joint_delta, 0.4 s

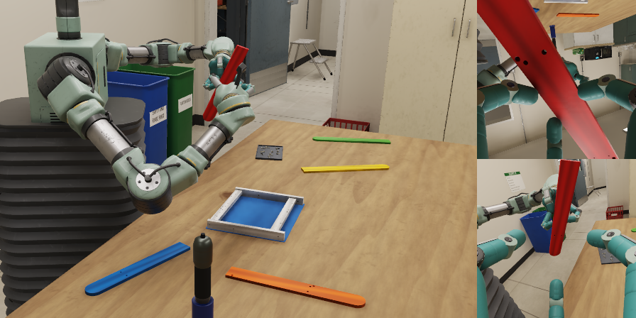R joints 44 41 -28 109 -71 66 -112, 462 -74 1078, 1 100 -1, 70 -1 -72, 77, tips 0 -47 147, 40 23 147, -40 23 147. L joints 76 58 -70 103 -50 66 28, 461 117 1063, -8 -96 -27, 93 3 -38, 44, tips 0 33 133, 23 -17 132, -23 -16 132. Torso joints 306. Base. Camera 322 -1583 1421, 11 93 -34, 99 -11 2

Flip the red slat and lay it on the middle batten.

R500497501498502503491501t500500500i500500500m500500500 L448412502565647278672485t500495498i498504498m502504498 T499
